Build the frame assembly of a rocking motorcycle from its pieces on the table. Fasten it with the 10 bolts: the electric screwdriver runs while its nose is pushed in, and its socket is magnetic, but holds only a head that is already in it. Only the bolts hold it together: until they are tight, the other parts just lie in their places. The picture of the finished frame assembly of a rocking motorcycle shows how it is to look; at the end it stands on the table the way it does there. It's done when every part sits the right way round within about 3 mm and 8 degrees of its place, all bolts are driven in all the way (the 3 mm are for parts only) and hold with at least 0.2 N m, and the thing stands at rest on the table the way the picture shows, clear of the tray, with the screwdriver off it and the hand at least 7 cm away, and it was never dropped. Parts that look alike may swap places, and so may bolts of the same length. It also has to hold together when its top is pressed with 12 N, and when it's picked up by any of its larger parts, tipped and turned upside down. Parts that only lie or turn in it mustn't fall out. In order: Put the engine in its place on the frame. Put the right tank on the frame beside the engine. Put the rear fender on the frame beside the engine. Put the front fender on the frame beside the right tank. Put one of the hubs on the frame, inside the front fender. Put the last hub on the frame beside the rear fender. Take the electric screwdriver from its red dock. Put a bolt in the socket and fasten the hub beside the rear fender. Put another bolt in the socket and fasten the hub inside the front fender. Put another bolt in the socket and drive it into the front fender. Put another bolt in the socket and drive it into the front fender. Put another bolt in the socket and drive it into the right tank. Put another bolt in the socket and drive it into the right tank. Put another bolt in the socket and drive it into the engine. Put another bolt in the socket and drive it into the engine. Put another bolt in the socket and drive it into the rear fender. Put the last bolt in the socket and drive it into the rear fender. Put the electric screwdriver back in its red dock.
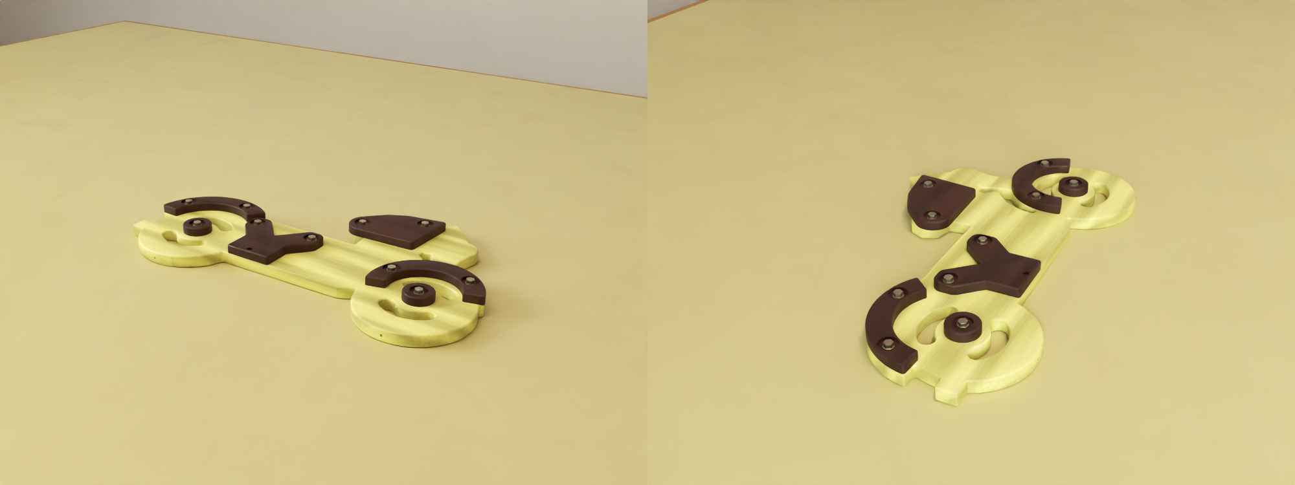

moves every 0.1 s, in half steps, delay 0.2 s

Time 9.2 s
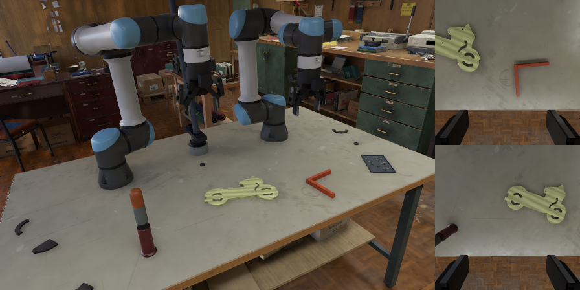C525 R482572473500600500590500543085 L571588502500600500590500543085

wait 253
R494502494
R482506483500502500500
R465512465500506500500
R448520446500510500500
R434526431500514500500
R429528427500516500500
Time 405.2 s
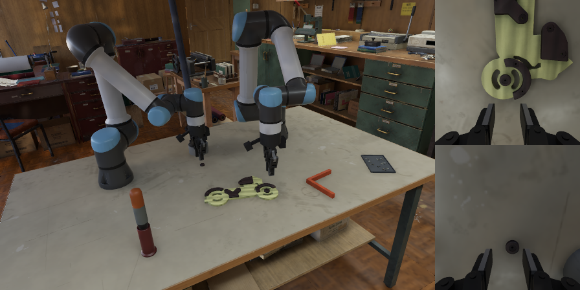C525 R468654553499600499443500582036 L539640493500600499490501599030

R503526503
R500520500
R500514500
hold
R500502500500500500463
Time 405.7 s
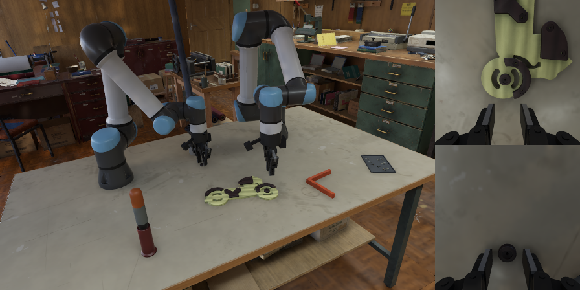C525 R469661554500600500435500576036 L539640493500600499490501599030

hold
hold
hold
hold
hold
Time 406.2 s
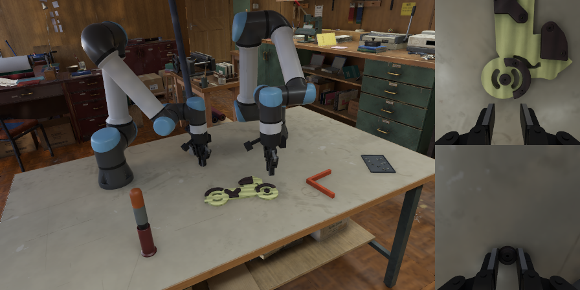C525 R469662554500600500435500576021 L539640493500600499490501599030

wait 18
R500498500 L503500501
R500484500 L516500505
R503468497500502500500 L534498512500502500500
R508454474500508500500 L560496520
R516446446500514500500 L583494527500504500500
R522452423501518502500 L596494533
R526466409499522503500 L600492534502504499500
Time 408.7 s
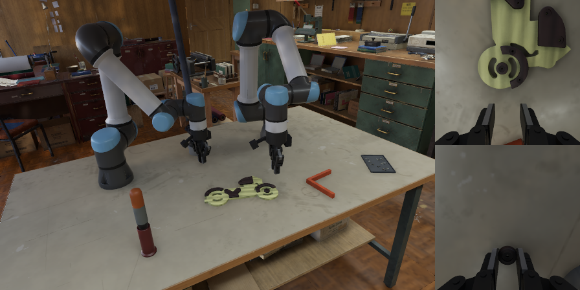C525 R470654550501600500438500578021 L549639497500600499491501600030

R529480399499526503500 L600492534502506499500
R528488395498528501500 L600494534502506499530
R528494395498528501500 L598494534499506498500
R529498397498528501500 L599494536501506497500
R530500397498528501500 L601492535501506497500
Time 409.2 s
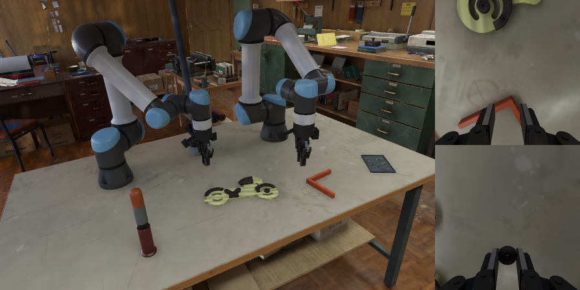C525 R476647528500600501455499589021 L573637505499600500496500600035

R530504397497526499500 L601494535502506499500
R529510397497524499500 L600494534502506499500
R526518402497524499500 L600496534502506499500
R522532421498520501500 L603498535501506497500
R516544442498514501500 L603500535501506497500
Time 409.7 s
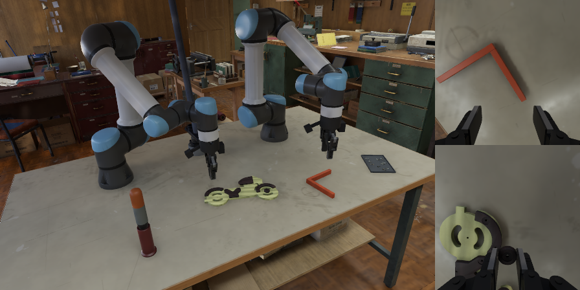C525 R484648497500600501480499598021 L603635515499600500502500600060

R511540469497508499500 L602498533502506499500
R503528490 L602496533502506499500
R500516500 L600496534501506497500
L600498534501506497500
L600500534499506498500
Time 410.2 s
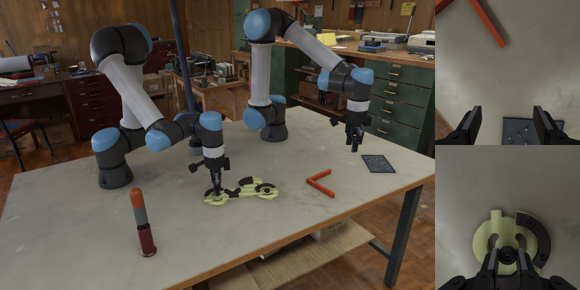C525 R487657487500600500489500599021 L630635524499600500508500600060

L598502534
L589502531501504497500
L574504526
L554506517
L535508511500502500500
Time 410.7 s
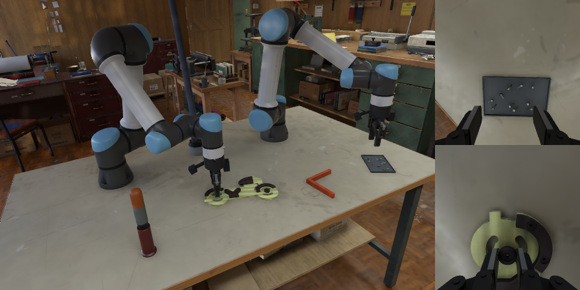C525 R487657487500600500489500599021 L656635533500600500513500599060

L518506504
hold
hold
hold
hold
